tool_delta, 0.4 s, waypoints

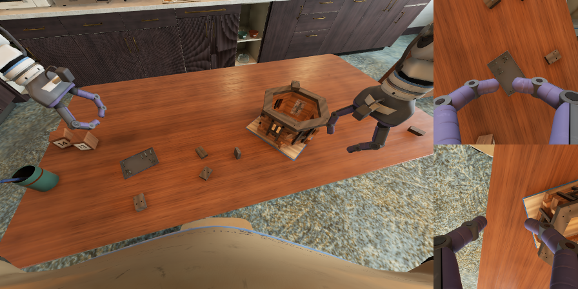R 339 313 236, 0 100 0, -39 0 92, 49, tips 0 -33 146, 0 32 146. L -343 313 304, 42 91 0, 0 0 -100, 15, tips 0 16 130, 0 -16 131. Base. Head 0 55. Camera 574, 0 82 57, 100 0 0

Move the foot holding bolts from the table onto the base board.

R501501500500500500501t500500500i500500500 L498499500500500500500t500500500i500501500 B513509607 E500500
